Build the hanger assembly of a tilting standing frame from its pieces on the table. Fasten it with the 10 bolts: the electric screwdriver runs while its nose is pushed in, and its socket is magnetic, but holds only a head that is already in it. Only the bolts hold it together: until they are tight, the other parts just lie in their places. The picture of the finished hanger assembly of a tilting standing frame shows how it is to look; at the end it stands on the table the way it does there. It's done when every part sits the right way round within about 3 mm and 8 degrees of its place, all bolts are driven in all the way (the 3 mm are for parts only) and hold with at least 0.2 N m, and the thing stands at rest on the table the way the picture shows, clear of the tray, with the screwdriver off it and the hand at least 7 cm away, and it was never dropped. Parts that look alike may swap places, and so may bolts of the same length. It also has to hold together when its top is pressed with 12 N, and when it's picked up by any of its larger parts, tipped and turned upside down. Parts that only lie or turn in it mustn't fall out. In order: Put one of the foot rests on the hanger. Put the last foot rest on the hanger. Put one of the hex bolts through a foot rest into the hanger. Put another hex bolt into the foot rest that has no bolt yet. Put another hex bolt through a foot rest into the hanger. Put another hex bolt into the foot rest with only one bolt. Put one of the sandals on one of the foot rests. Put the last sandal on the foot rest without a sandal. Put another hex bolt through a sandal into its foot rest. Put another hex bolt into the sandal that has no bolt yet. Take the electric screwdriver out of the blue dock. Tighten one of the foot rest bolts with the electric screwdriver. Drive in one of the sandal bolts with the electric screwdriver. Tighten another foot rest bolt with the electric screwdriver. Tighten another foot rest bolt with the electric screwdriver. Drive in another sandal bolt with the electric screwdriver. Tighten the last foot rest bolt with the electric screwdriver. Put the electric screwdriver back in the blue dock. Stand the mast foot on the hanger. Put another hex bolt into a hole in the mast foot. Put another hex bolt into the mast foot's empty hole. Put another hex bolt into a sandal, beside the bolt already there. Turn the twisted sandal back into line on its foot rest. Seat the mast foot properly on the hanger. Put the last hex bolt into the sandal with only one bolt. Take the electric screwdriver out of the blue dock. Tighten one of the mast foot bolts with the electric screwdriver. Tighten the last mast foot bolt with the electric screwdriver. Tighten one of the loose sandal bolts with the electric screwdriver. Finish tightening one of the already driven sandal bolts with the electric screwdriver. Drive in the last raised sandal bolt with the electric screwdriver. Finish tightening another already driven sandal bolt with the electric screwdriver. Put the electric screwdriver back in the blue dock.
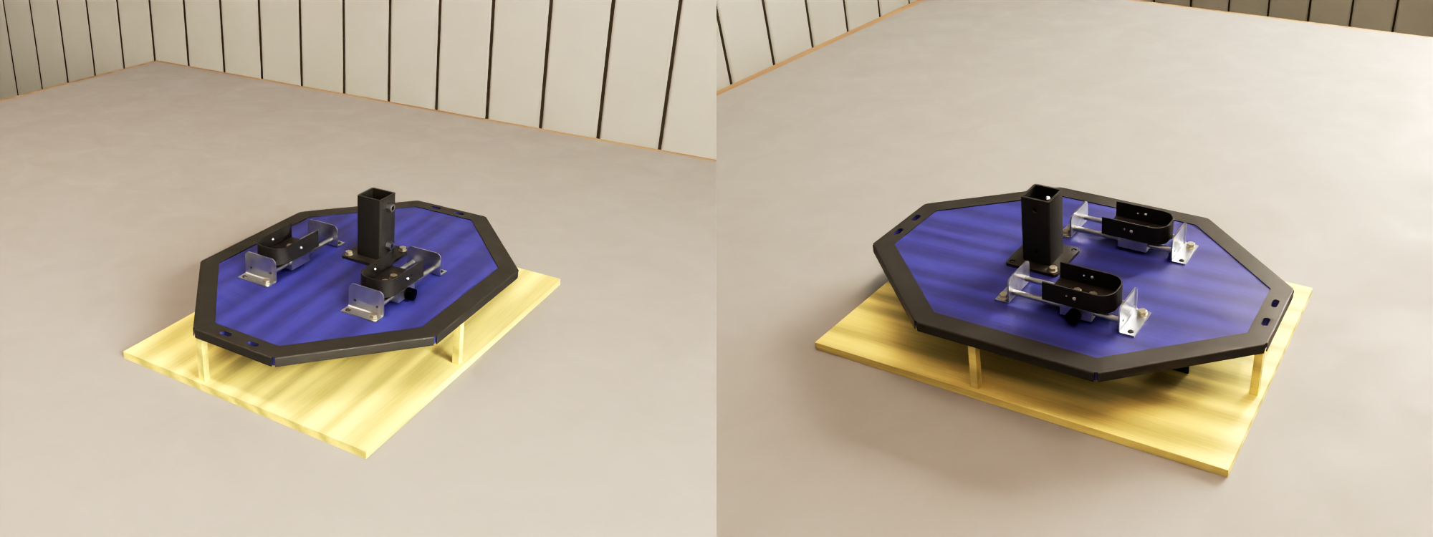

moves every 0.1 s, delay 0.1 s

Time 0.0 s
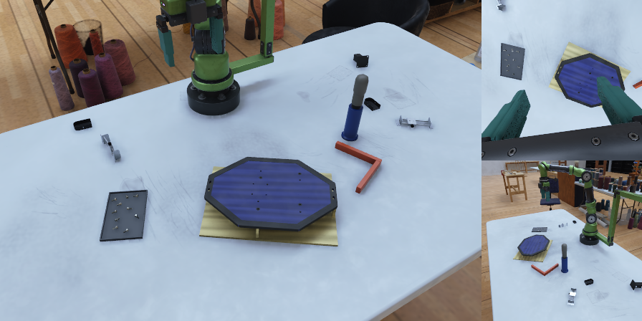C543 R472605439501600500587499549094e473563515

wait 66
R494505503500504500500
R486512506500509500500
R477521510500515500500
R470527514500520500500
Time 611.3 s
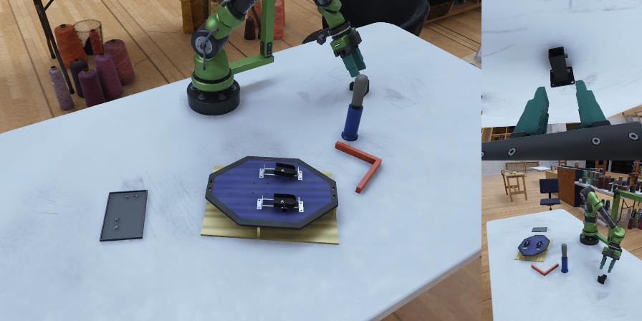C543 R591677542548581466557500582039e523581516

R502521498
R505519496
R506516495
R506513495
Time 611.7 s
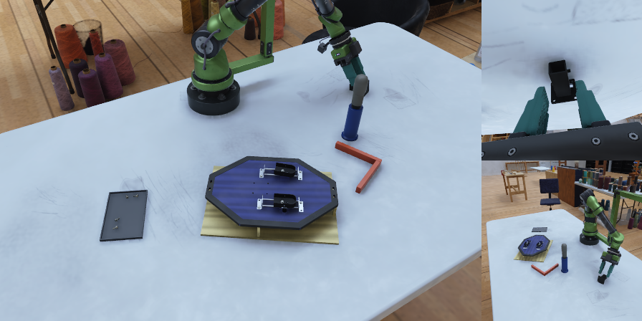C543 R592685541547582466558500582039e528585515

R505508497
hold
hold
R499499500500500500474
hold
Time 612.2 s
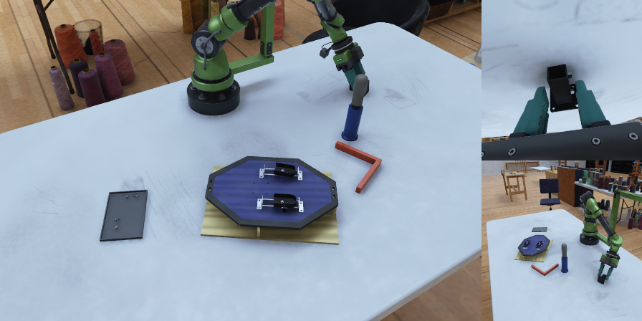C543 R594688540547582466558500582039e530588515

R500500499
hold
hold
R500500500
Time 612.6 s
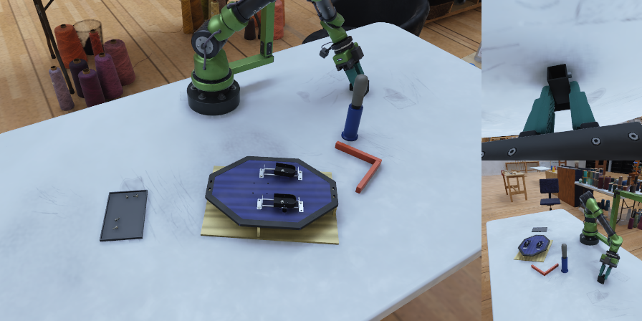C543 R594688540547582466558500582023e530588515

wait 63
R500496500
R501488501
R501479501
R501472500
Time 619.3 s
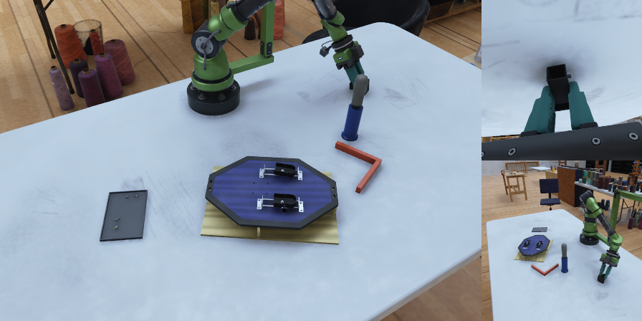C543 R594685540547582466558500582023e529587515

R500469500
R500469499
R499468498
R496466496501500502500
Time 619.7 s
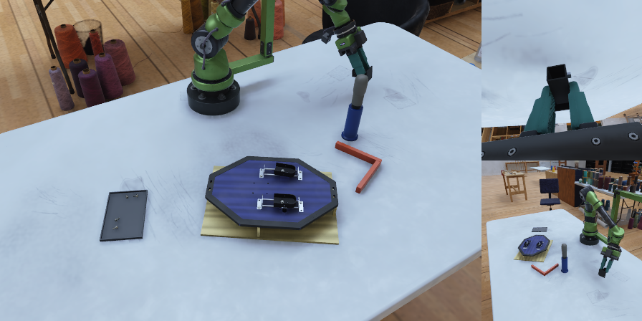C543 R594673540547582467558500582023e522580515

R489468490503499504500
R477476481505497508500e465483483
R467486473507496512500
R461495468509495515500
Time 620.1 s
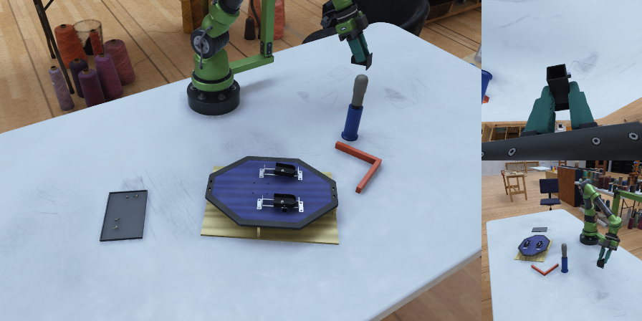C543 R586660534540587473555500583023e505571509

R459499465509494516500e463494475
R458501464509494516500
R457501464509495517500
R457502463509495517500e474506472
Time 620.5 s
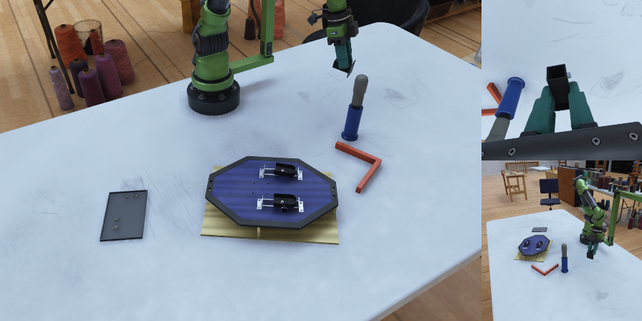C543 R571659521524596486549500587023e493569501

R457502461508494518500
R457501459508494518500
R459500457508494518500e485510479
R461501456507494519500
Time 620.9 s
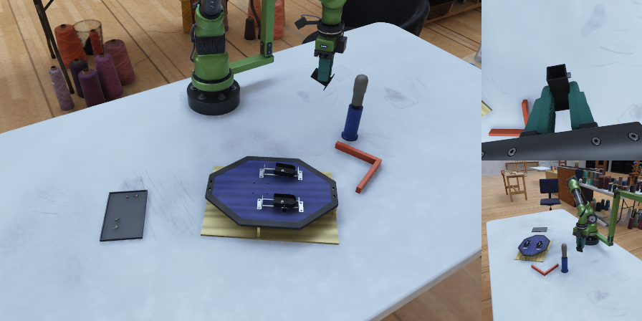C543 R553659505500600500541500591023e483572491

R463502455506494519500
R465501454506494519500e502511485
R467500452506494519500
R469499452505494519500
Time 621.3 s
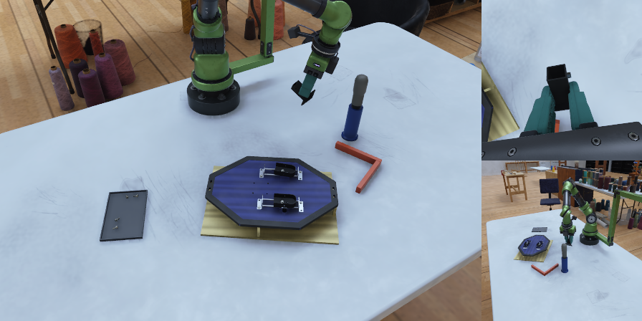C543 R538659486473596509532500595023e480576484

R472498451505494519500
R475498450504494520500
R476499449504494520500
R477498446503494519500
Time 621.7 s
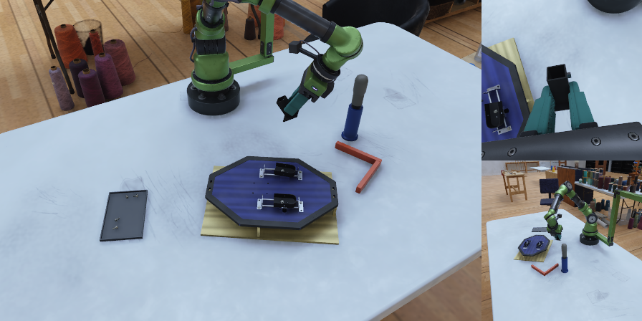C543 R526658466448584514524499597023e487581479

R478497445503494519500
R478497445502494519500
R479498445502494519500
R480498445502494519500
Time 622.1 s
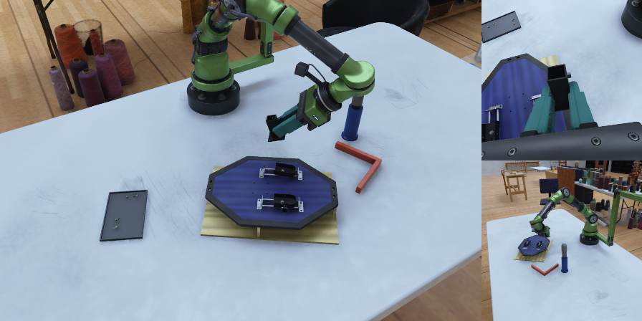C543 R516657443427567513517499599023e499589475

R483502449501494518500
R487512460500494515500
R491523473499496511500e513535486
R496529486499498506500
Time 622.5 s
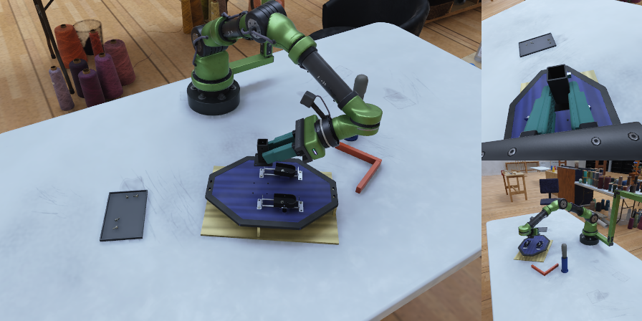C543 R509660421412546508509499600023e512607470

R499530495
R501527498500499501500
R501521499
R501511500
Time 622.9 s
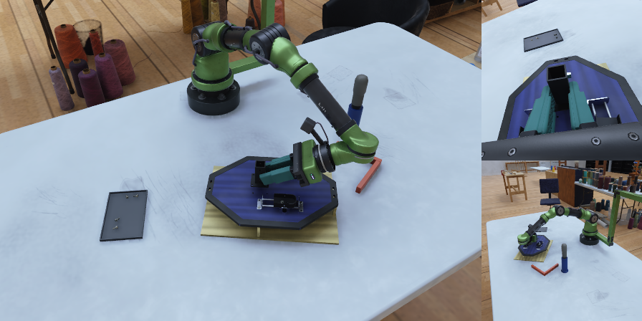C543 R508672419410543507508500600023e513615467

hold
hold
hold
hold
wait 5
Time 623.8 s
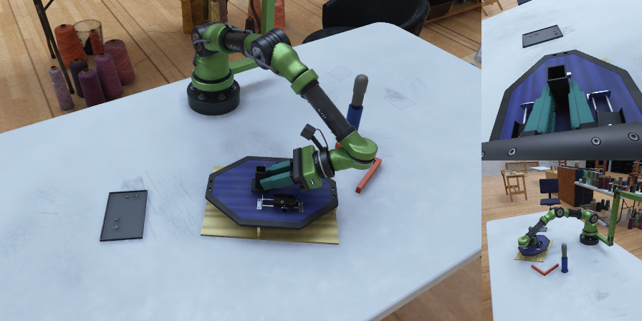C543 R508674419410543507508500600023e513615467

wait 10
R500503500
R501506500
R501505500
hold
hold
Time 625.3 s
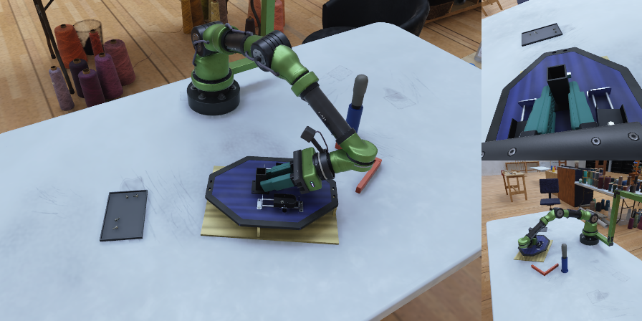C543 R509675419410543507508500600023e514616467

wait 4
R499500500
hold
R500500500
hold
hold
hold
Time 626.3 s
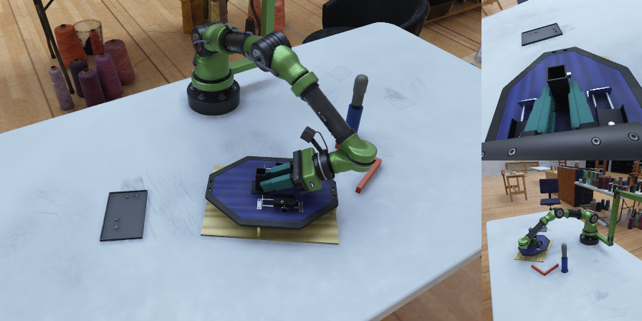C543 R509675419410543507508500600023e513616466

hold
R500501500
R500502500
R500502500
R500502500
hold
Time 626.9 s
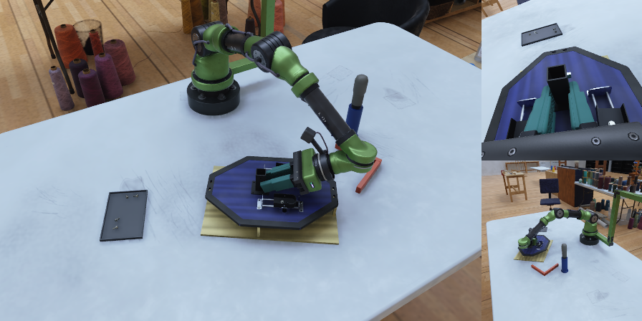C543 R509676419410542507508500600023e514617466

hold
R500502500500500500500
hold
hold
hold
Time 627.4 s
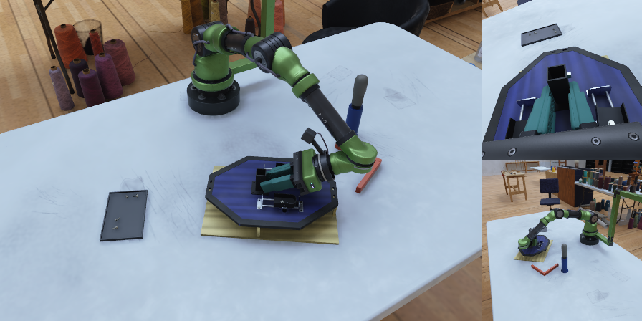C543 R509676419409542507508500600023e514617467

hold
R500501499
hold
R501501500
hold
R500501501
hold
R499501501
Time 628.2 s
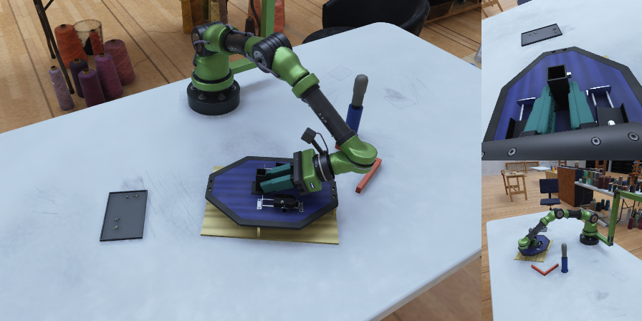C543 R509676419409542507508500600023e514617467

hold
R498501500
R499501499
hold
hold
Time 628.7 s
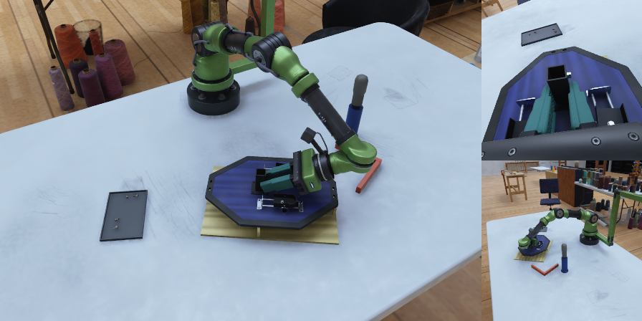C543 R508676419410542507508500600023e514617467

hold
R500501500
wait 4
R500501500500500500515
R500501500500500500509
hold
hold
hold
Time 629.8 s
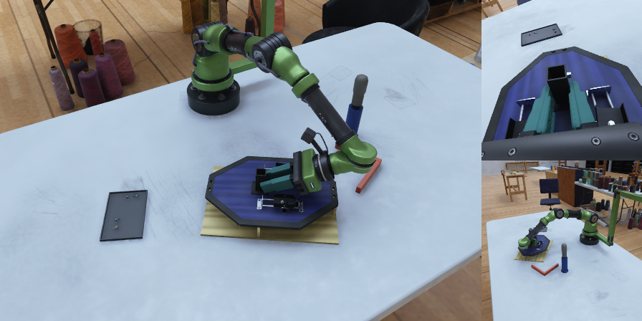C543 R509676419409542507508500600031e514617467

R504497499
R510492499
R515489499
R516488499
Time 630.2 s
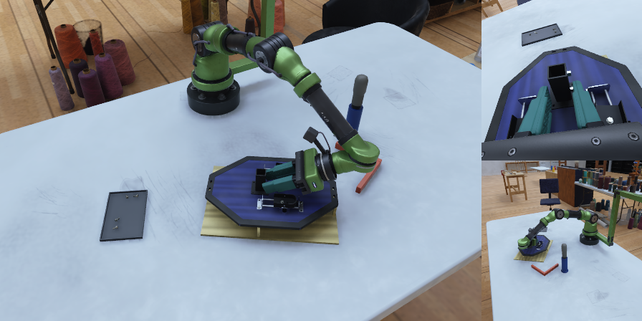C543 R510675419410542507508500600032e516618467

R512492499
R506496499
hold
hold
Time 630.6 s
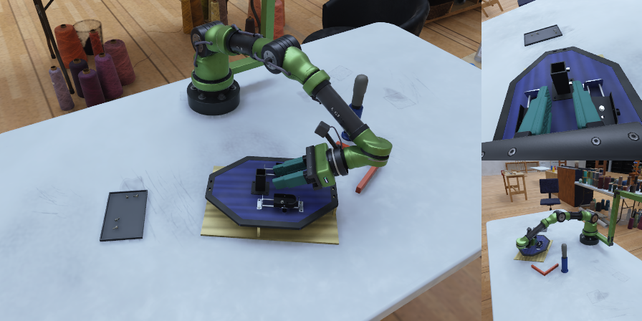C543 R516671419410542507508500600032e520620470

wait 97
R500499500
R500491500
R500482501
R499474501500500499500
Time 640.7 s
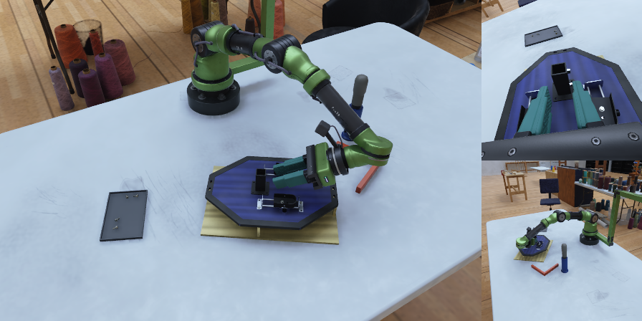C543 R516670419410542507508500600032e520619470

R496471502500501499500
R488472505500504496500e492471507
R478477510500508492500
R465486514498513487500
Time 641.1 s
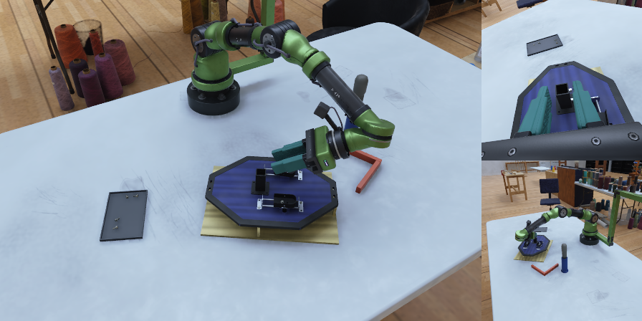C543 R513659420411545509510500600032e518610473

R456497517497517484482
R453502519495518482500
R454503520494518482500
R453503518492519483500
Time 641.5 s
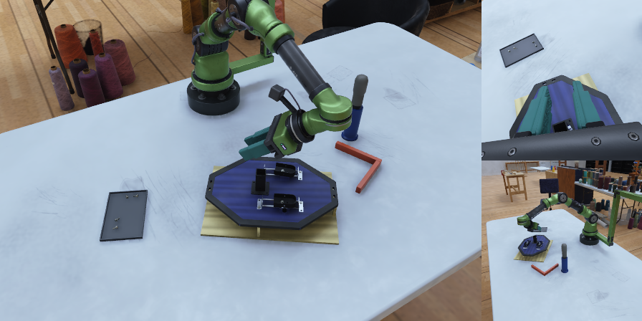C543 R493656428430566526534500594032e490587474

R452503515491520483500
R451503509490519483500
R452504504489519484500
R451503499488519485500
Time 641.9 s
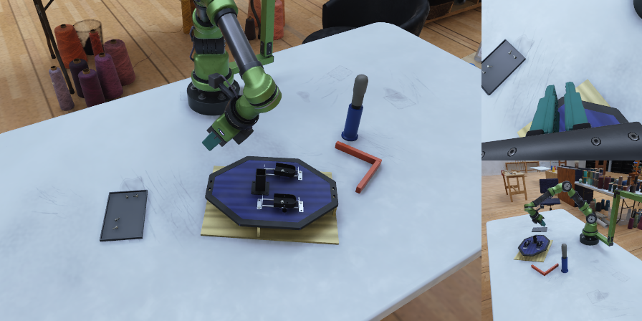C543 R475657433454583532556500583014e474579480

R450502494487519486500
R449502489486519487500
R450502484485519488500e480497511
R451501481484518489500e488499507
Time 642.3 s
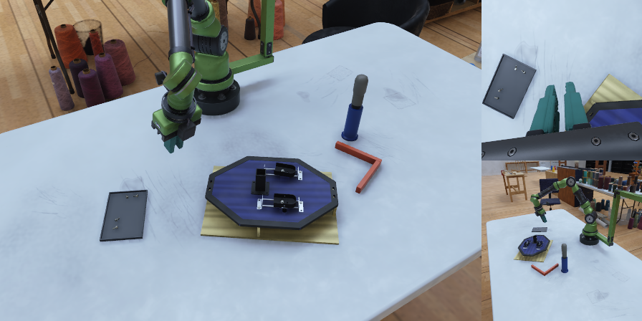C543 R454658430481595524578500563014e460574488

R452501481484518490500e491500503
R455505481484517492500e492503498
R459512483486515494500e493506494
R470520487489510496500e497507490
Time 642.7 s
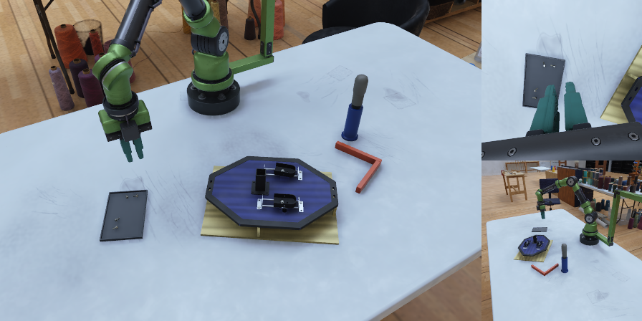C543 R433659422500600503591499540014e455574490

R483527493493506498500e500508488
R493531497
R497531499
R500530500
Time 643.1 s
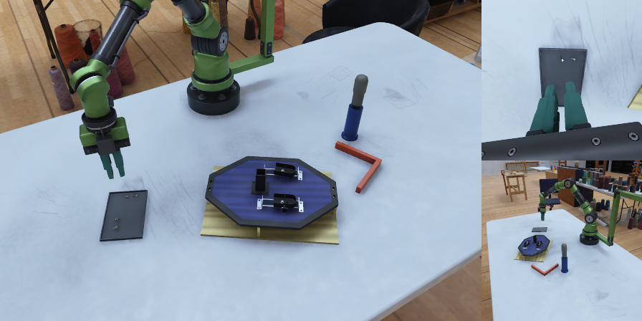C543 R424670418503600492595499531014e454578485

R501530501
R501528501
R501523501500501500500
R501514500
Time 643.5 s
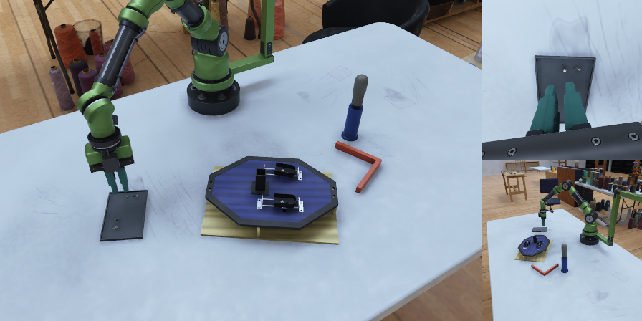C543 R424682418503600492595499531014e452582480

hold
hold
hold
hold
hold
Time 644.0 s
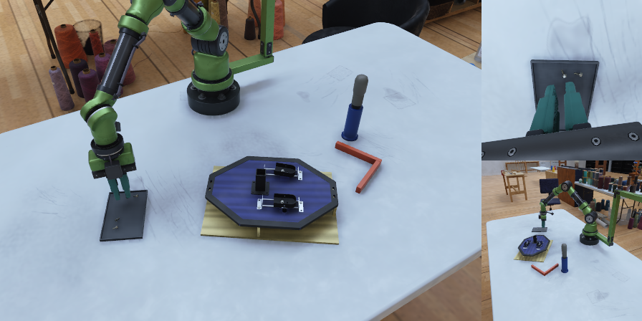C543 R424686418503600492595499530014e451583479

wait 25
R501502501500499500500
R503507503500497500500
R504511505500497500500
R503512504500498500500
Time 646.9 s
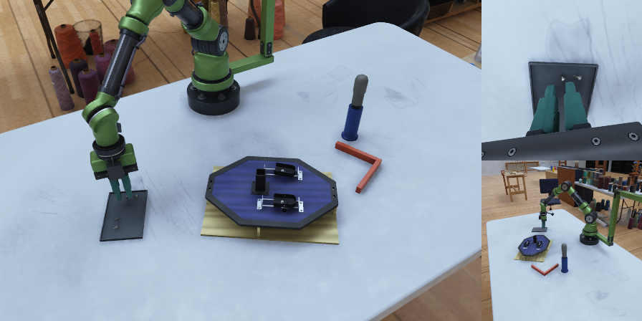C543 R425688419503600492595499532014e451584479

R500509501
R498505500
R497502499
R497500499
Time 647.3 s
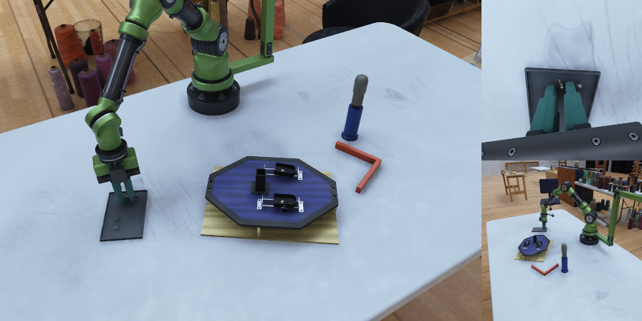C543 R425691420503600492594499533014e451585478

R497499499
R497499498
R498500499
R500501500
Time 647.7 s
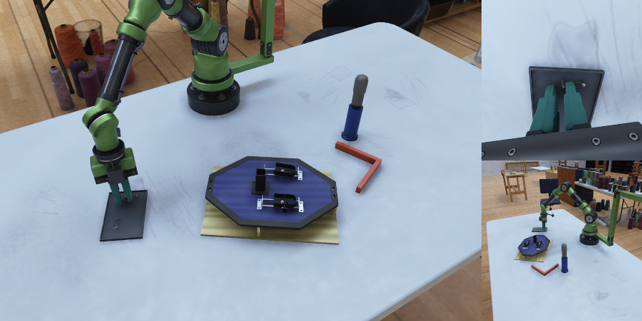C543 R424691419504600492594499533014e450585478

R502502501
R502503500
R501503500
hold
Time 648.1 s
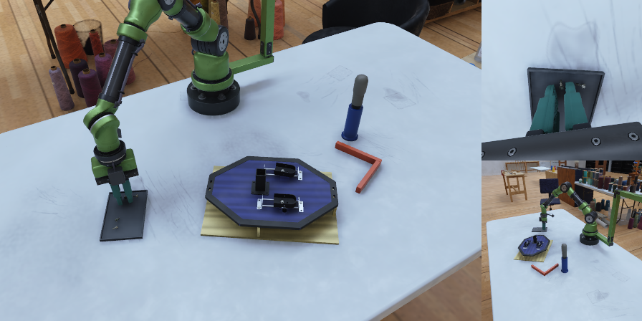C543 R424692419503600492594499533014e450585478

hold
R500500500500500500495
hold
R500500500500500500495
R500500500500500500497
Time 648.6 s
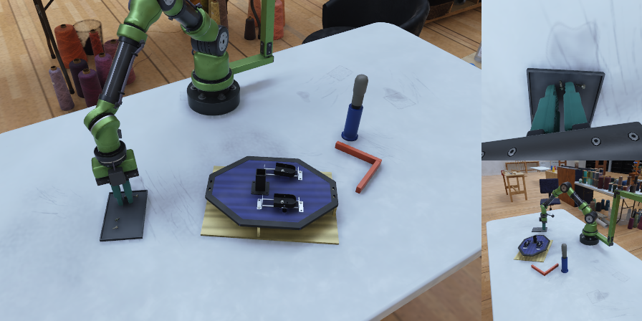C543 R424692419503600492594499533007e450586477

hold
hold
hold
hold
hold
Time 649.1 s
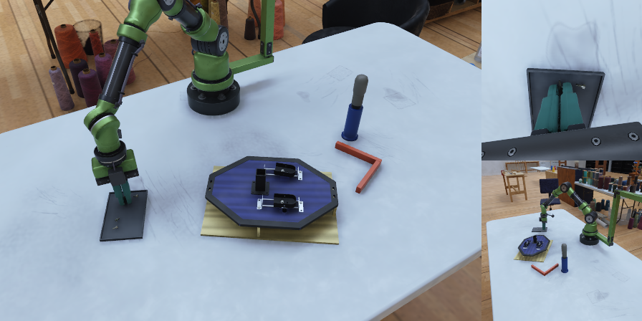C543 R424692419503600492594499533006e450586477

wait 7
R500498500
R501489500500501500500
R505482501500504500500
R518481502500512500500
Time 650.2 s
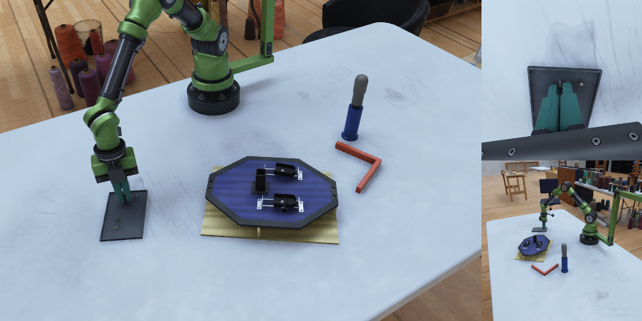C543 R425689419503600492595499532006e450585478

R530484503500520500500
R536489503500525500500
R536492502500527500500
R537492502500527500500
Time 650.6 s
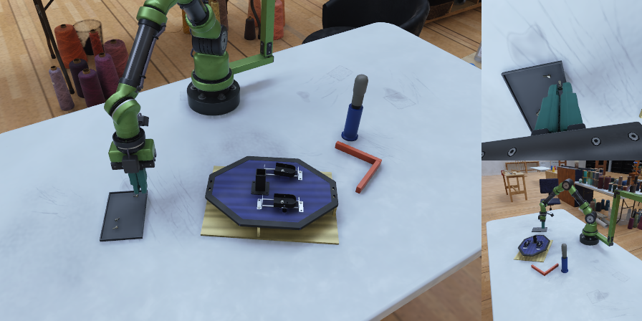C543 R437683420501600491600500502006e460579482

R538492502500527500500
R538492502500527500500
R538492503500528500500
R538492503500528499500
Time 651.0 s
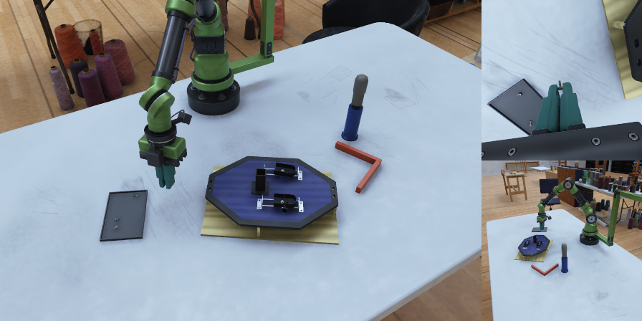C543 R453679421497600492593500463006e472575485

R538491502500527499500
R538491501501527500500
R538492502501527500500
R536493502500526500500
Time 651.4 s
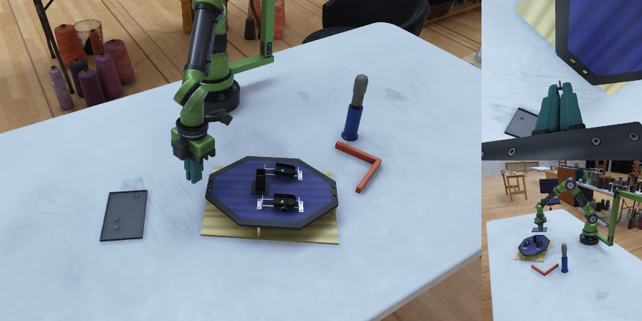C543 R470676422494600494571500429006e482573488

R532495502500523500500
R523502502500516500500
R513507501500510500500
hold
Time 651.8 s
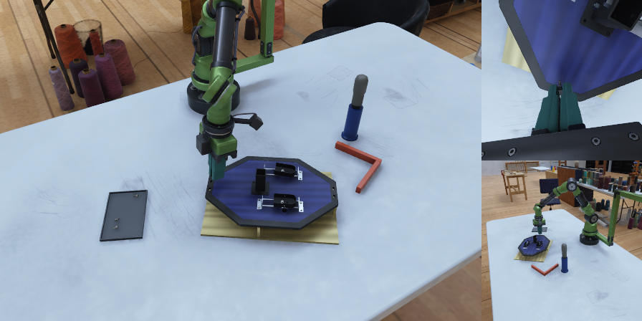C543 R482675423493600496547500412006e490574490

hold
R500500500
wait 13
R500501500
R501505501500501500500
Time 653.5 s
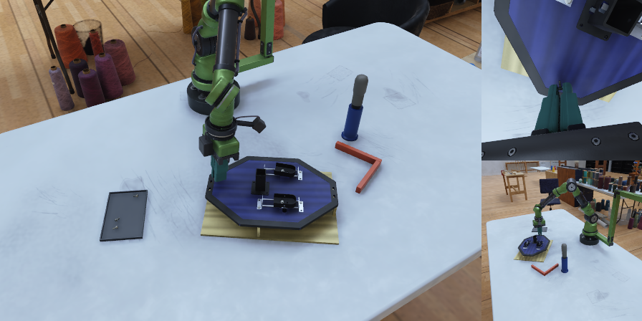C543 R483676423493600496545500411006e491574490

R501509503
R501510503
R501508501
R500504500
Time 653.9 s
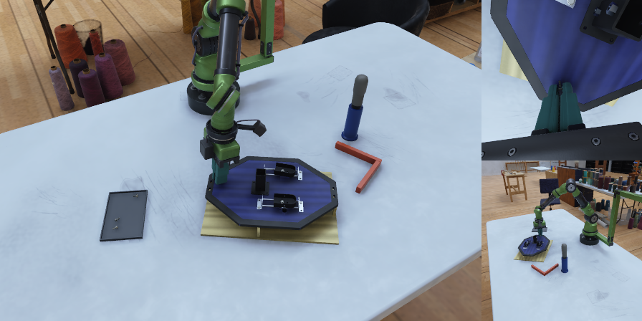C543 R483679424493600496545500410006e492575489

R500501500500500500514
hold
hold
R500500499
